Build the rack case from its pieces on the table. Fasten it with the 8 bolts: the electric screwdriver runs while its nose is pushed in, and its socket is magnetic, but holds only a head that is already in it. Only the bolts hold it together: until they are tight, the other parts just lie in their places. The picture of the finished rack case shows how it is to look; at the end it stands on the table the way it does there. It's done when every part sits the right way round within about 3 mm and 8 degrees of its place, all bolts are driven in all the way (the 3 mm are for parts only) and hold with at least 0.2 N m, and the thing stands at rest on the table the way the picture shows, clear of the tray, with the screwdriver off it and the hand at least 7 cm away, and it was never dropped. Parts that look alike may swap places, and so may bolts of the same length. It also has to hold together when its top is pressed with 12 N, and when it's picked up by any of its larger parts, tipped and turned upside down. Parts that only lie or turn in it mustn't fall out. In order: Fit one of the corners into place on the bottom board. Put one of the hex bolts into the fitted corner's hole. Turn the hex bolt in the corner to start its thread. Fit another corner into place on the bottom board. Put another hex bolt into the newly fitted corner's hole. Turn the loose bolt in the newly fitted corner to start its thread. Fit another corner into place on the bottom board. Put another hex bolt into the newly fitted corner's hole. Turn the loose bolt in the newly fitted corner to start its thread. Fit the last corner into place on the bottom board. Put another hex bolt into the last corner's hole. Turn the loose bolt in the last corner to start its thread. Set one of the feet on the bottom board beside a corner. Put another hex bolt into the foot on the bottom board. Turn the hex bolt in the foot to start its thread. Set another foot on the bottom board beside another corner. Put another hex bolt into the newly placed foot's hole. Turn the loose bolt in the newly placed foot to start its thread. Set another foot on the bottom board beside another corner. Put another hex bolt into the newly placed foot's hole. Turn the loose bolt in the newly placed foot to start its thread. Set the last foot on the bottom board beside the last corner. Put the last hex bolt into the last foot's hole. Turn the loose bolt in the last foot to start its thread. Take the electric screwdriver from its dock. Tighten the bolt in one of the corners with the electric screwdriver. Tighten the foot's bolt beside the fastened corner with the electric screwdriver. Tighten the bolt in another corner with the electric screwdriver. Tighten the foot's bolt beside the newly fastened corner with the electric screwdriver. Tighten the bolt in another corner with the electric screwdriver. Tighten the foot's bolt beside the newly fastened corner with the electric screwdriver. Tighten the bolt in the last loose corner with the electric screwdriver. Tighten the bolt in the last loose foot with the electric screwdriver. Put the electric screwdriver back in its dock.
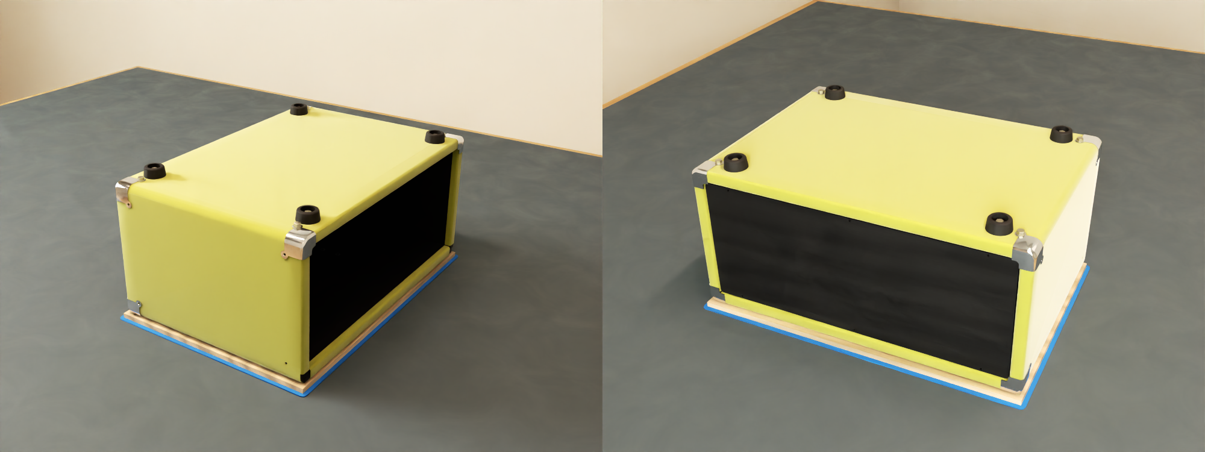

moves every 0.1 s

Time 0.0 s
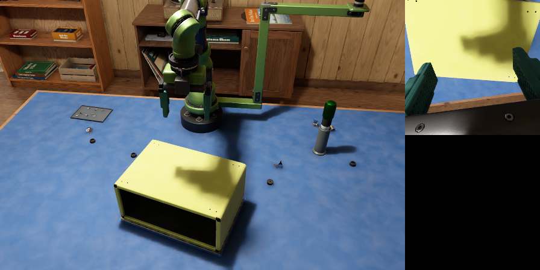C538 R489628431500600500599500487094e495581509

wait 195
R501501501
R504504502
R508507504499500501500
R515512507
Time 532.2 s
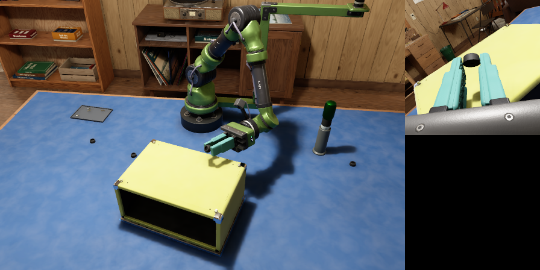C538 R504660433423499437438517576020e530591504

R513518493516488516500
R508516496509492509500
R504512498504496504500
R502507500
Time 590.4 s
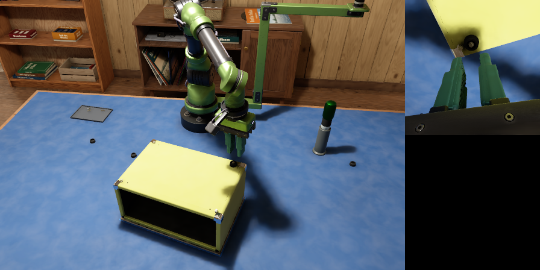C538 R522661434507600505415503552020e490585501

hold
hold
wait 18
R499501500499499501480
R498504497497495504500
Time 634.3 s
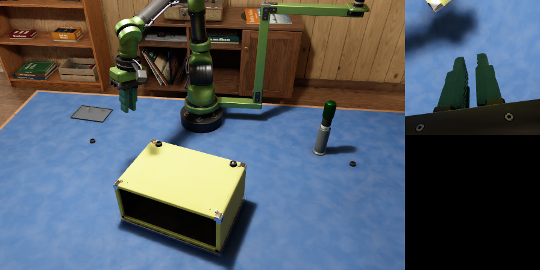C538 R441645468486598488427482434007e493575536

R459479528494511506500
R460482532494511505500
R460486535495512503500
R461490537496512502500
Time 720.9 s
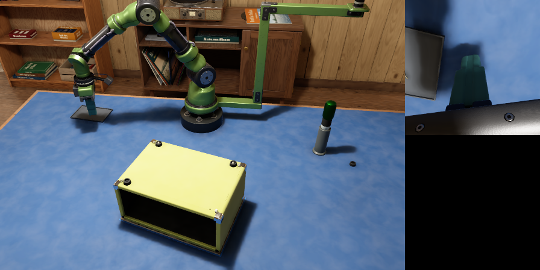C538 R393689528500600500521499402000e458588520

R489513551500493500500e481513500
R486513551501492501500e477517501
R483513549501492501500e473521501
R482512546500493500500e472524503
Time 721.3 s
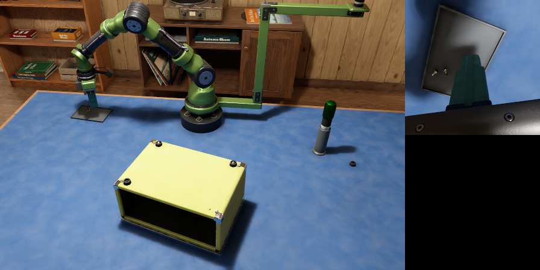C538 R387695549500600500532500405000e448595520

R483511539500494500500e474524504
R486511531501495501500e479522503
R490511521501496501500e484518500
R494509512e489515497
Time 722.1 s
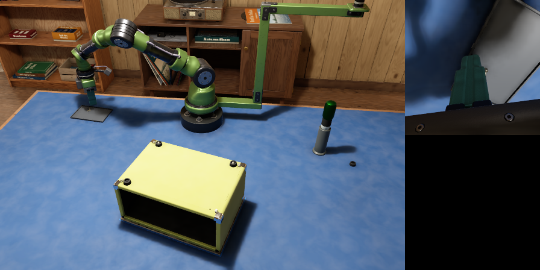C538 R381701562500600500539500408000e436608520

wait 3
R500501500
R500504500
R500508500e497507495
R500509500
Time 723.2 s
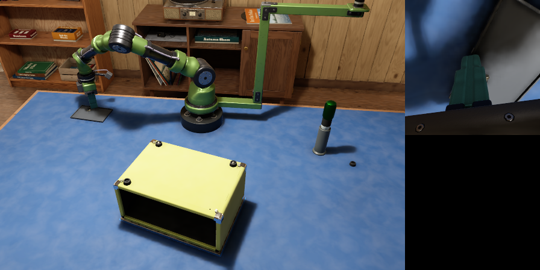C538 R381705562500600500539500408000e434612518

R495500498e498506495
R495500498
R495500497e497508494
R494499497
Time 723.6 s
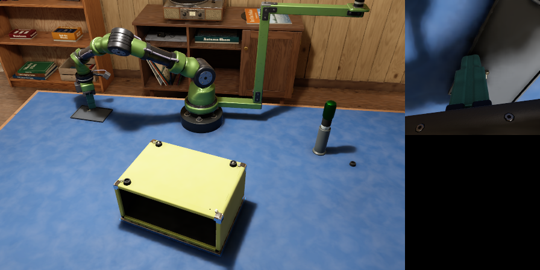C538 R379705562500600500539500408000e433614517

R495500497e498507495
hold
R499500499
hold
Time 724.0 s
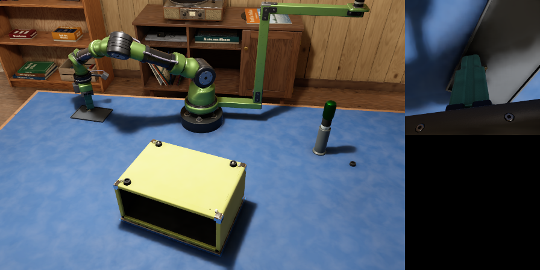C538 R378705561500600500539500408000e433616515

hold
hold
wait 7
R501497500500499500500
R501494500501497500540e502500495
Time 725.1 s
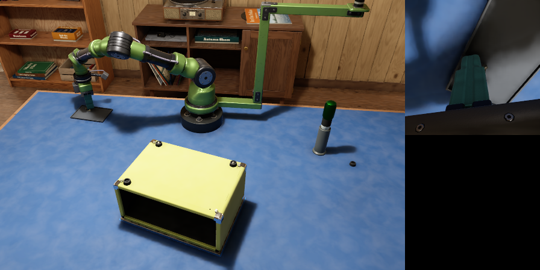C538 R378705561500600500539500408000e433616515

R500490499503490499540
R498488497504482499540
R496485495507471498540
R494485494509462496540e507494493
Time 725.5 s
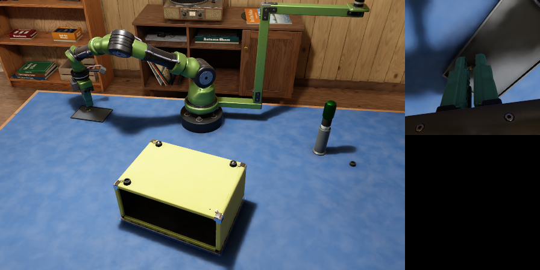C538 R377699560501600507562505422017e435613513

R492486492510458493526
R491488492510458492500
R492492493508464493500
R495497495506473494500
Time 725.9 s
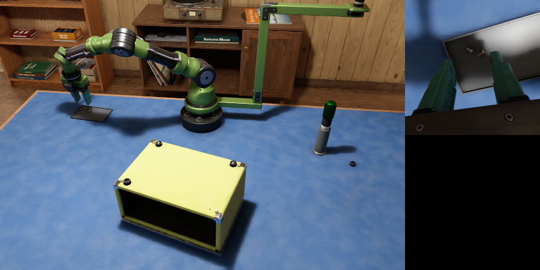C538 R374694557503598522596503472043e437612511

R497501497504484496500
R498503499502493498500
hold
hold
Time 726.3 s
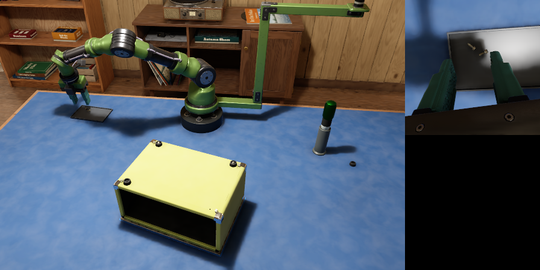C538 R373695556504596526599499487043e437612511

R500500500500500500500
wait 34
R501501500500505502500
R501501500500512505468
R500502500500522508500e501505490
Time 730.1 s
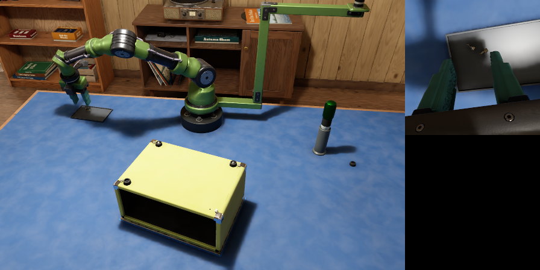C538 R373695556502597526597505475043e437612510

R500502501499533511500
R500502501499540514500
R500502502499543516500e503510484
R500501502498545516500
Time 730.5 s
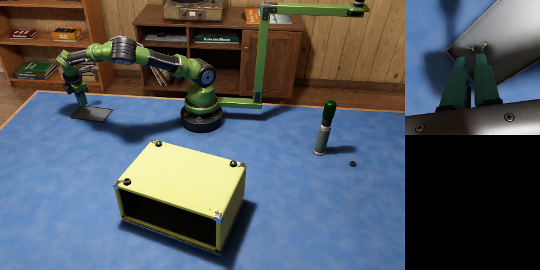C538 R373696557496597525562522425011e438616504

R500501502497545516500
R500500502496545517500e502513485
R500500503496545517500
R500499504495545516500
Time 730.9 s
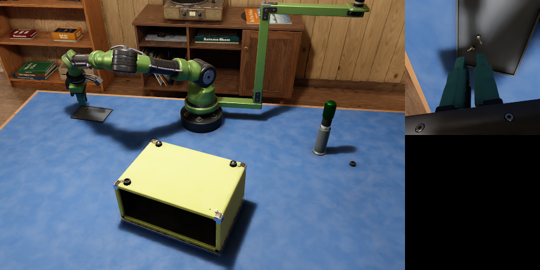C538 R373696558489596525494525403011e439621497

R500498504494545516500e501516487
R500498504494544516500
R500499504494542516500
R500502504495534514500
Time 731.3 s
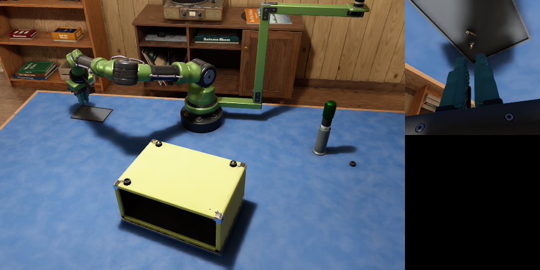C538 R373695560482595527433508426011e439628492

R500505504496524510500e499515494
R500507504497515506500
R499507502499507503500
R500505501
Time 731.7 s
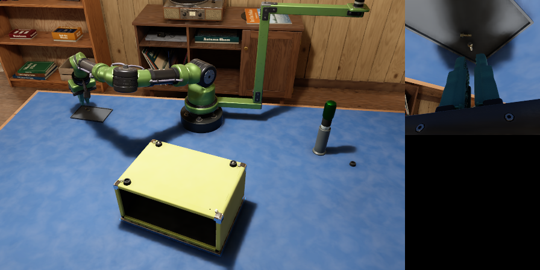C538 R373698561479594528420500440011e439633490

R500503500500500500500
hold
R500500500
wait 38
R500504501
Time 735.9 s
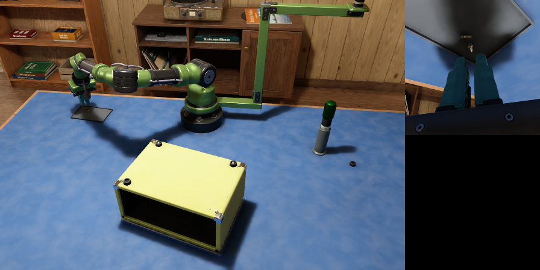C538 R373698561479594528420500440011e439633490

R499512502
R498515502
R498512501
R499507501
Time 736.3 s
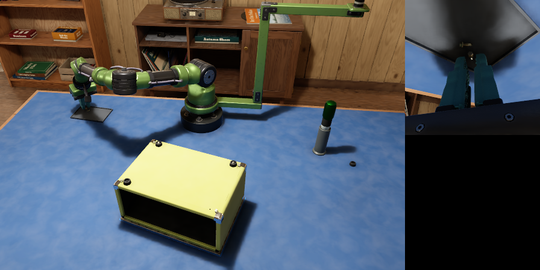C538 R372704562480594528420500440011e438636491

R500504501
hold
hold
R500500500500500500496
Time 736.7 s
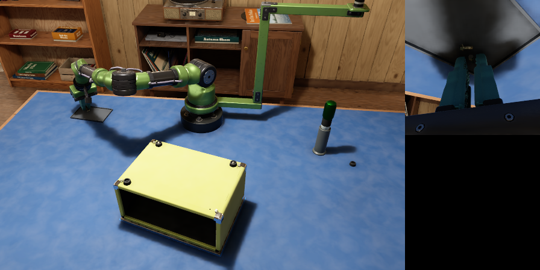C538 R372705562479594528420500440011e437636491

hold
hold
R500500500500500500497
hold
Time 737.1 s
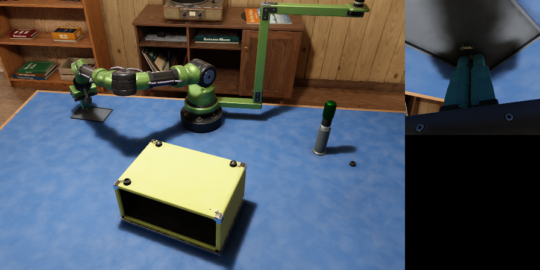C538 R372705562479594528420500440006e437637491

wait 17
R500499500
R501496499500500499500
R503493496499499498500
R508489491498496494500
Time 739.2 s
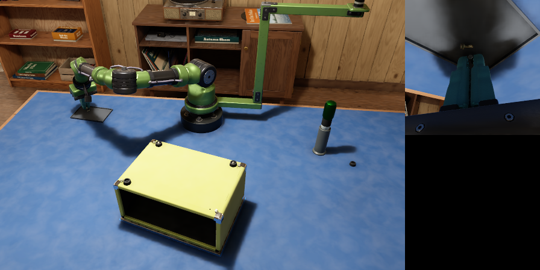C538 R374703561482595526421502439006e438635491

R515486486496492489500
R524488475494487483500e507478502
R532492466492482479500
R537496461490479477500
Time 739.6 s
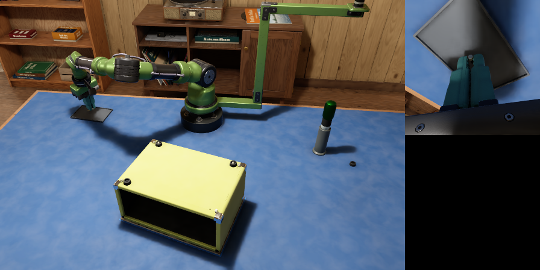C538 R385698549502599515438513423006e441626492

R539499458489477477500
R538502456488476479500e510482501
R536504455487476480500
R536505454487476482500
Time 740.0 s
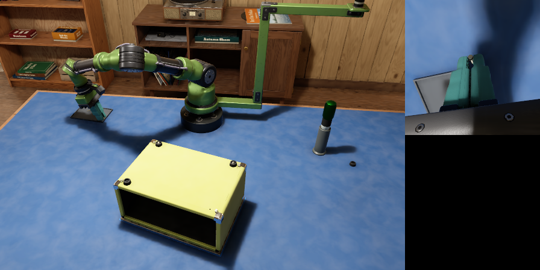C538 R400699530529596502473510404006e446617492

R535505454486475484500
R535502454485474485500
R535499453484474486500e511489498
R534497452484473488500
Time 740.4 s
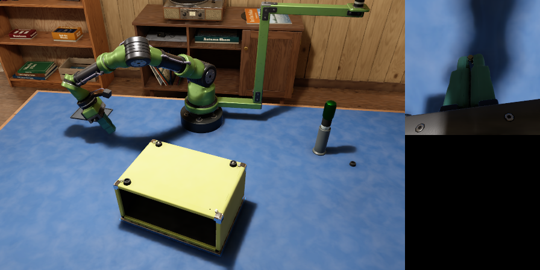C538 R415699509549587497512490401006e451611491

R532496451483472489500
R531492452482472490500
R530489454482472492500
R528484455481471493500
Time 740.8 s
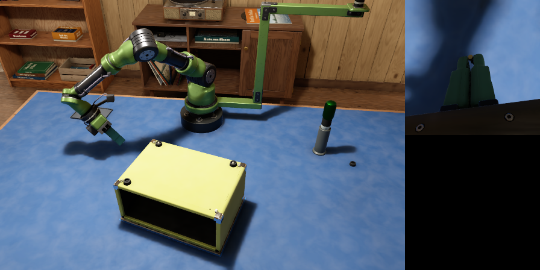C538 R428695488561579498548461422006e456606491

R525480455480471494500
R523476457480471496500e513489502
R523473458479470498500
R522471459479470499500
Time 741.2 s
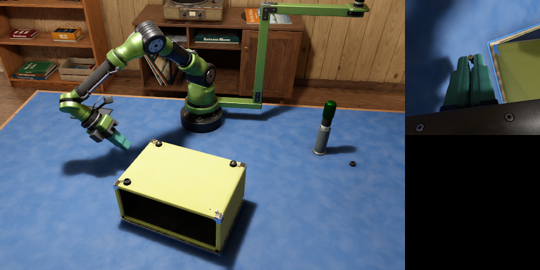C538 R438685469564577503573441466006e462601493

R520470460479471500500
R518468462479471502500
R517467463478470504500
R516468462476469505500
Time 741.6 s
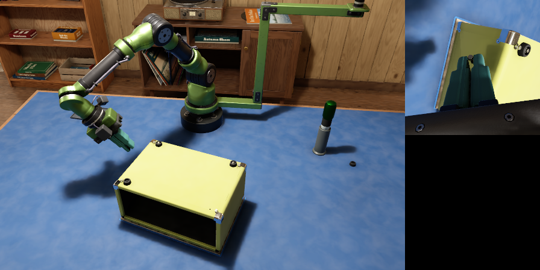C538 R445670452558581505579442521006e467596495

R516471461475468507500
R516479461474466510500
R517488461473466512500
R516498465474468513500e517492502
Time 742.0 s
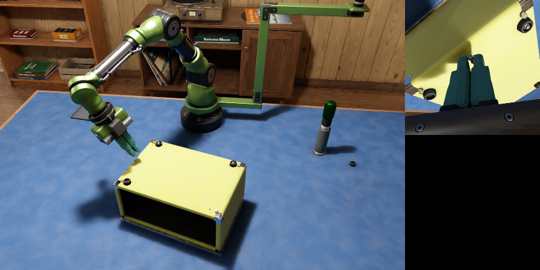C538 R452663435543590498560473575006e472592496

R514505471477473513500
R510510480483481510500
R506512487489488507500
R503511493494494504500
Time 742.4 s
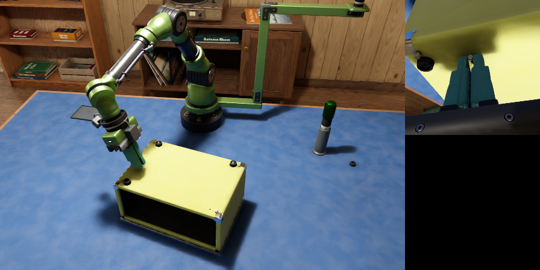C538 R456667427532594488539499592006e477590497

R501507498
R500503500
R500501500500500500506
hold
hold
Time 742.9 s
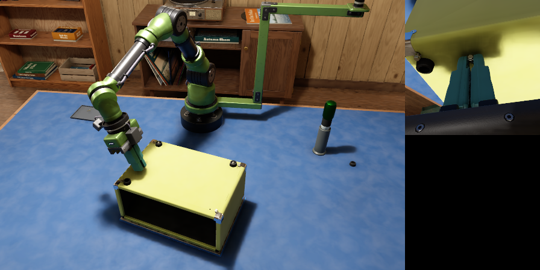C538 R456668427532594487538500592006e477590497

hold
hold
hold
hold
hold
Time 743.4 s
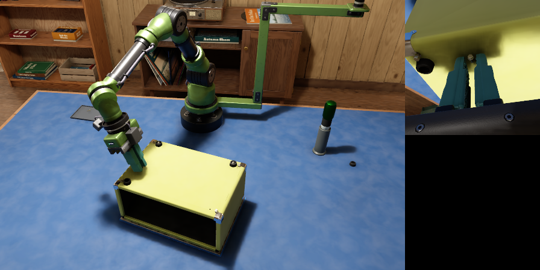C538 R456668427532594487538500592012e477590497

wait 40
R500500500499500497500
R500498500497500492500
R499497500494500486500
R499497500492501483500
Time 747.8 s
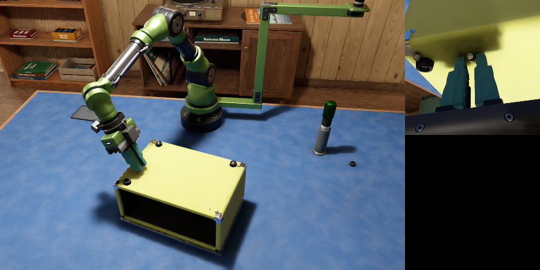C538 R456668427542589483538500592012e473591497

R499498501492501481500
R499498501492500479500
R498498500491500478500
R498498500490501478500
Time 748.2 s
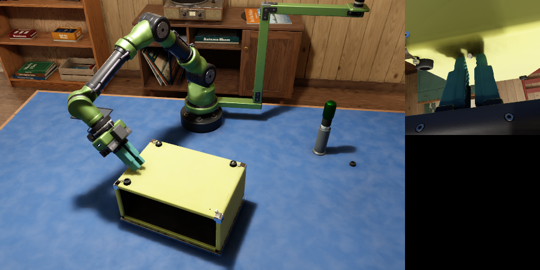C538 R455667427566569472539500592012e463596498

R499498501490501477500
R498499501491500477500
R498499501492500479500
R498500501492500480500e468524508
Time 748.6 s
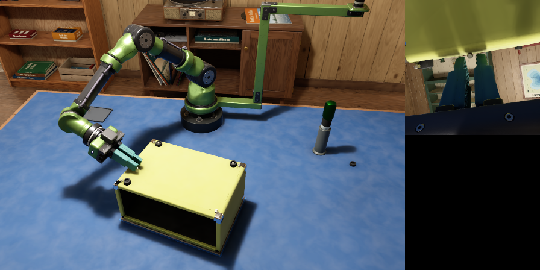C538 R455666427584539463540500592012e451604499

R498500500492501481500e468526511
R498501501493501484500
R499502501495500488500
hold
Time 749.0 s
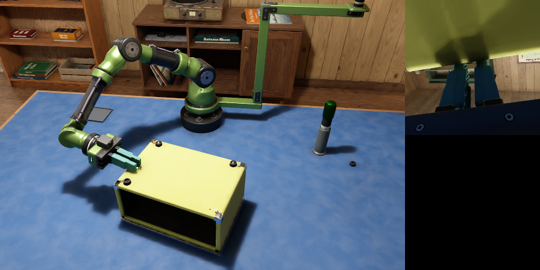C538 R454666428590514460541500591012e440614502

hold
R501500500500500500500
hold
hold
hold
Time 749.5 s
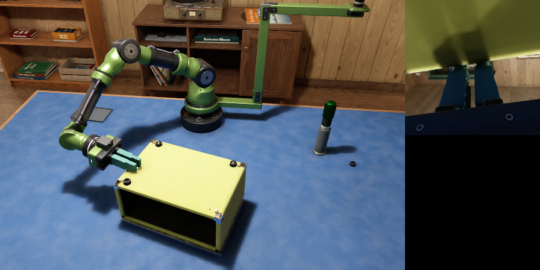C538 R454666428591513460541500591012e440615502

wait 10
R500500500500500500488
hold
hold
hold
hold
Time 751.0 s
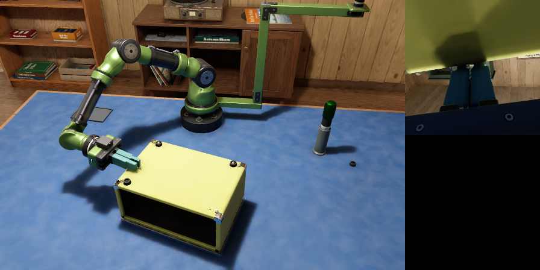C538 R454666428591513460541500591006e440615502

hold
hold
R500499500
R500497500500500501500
R500492498500499505500
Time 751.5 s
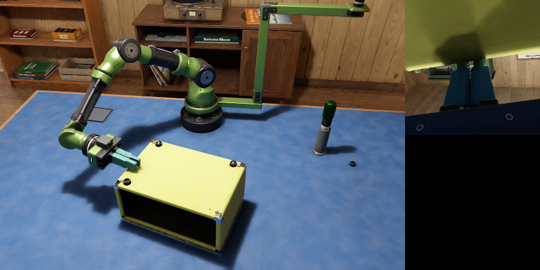C538 R454665428591514460540501591006e440614502

R501488497499498510500
R501488495499496517500
R501490492499494525500e516480501
R500494490499492531500
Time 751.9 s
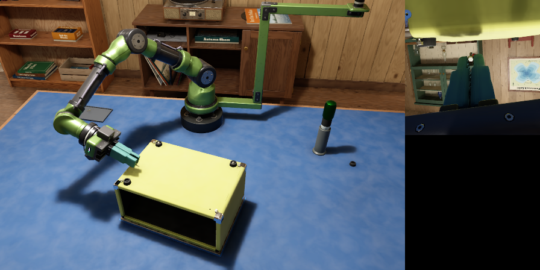C538 R455661425585540466531513594006e446607502

R500498490499490533500
R499500491500488534500
R498500491501486533500
R497500491502485533500
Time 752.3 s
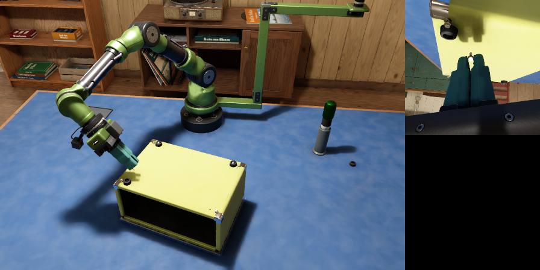C538 R454661421560578481503521598006e456600498

R497500491503484532500
R496501491504483531500
R496502492505482530500
R496504493505485525500
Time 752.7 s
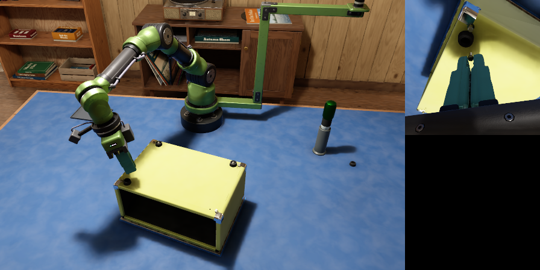C538 R452661417521598498471508595006e467599491

R497507494505488519500
R498508497503492512500
R499507499502496506500
R500504500501499502500
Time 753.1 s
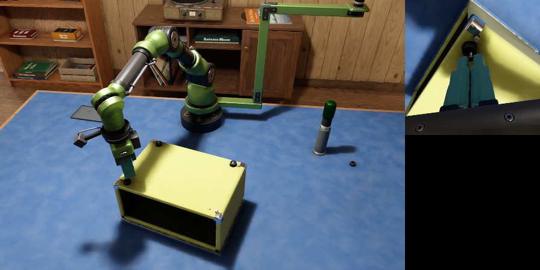C538 R451664416506600505461498592006e472600487

R501502500500500501500
hold
hold
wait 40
R499500499499500500500
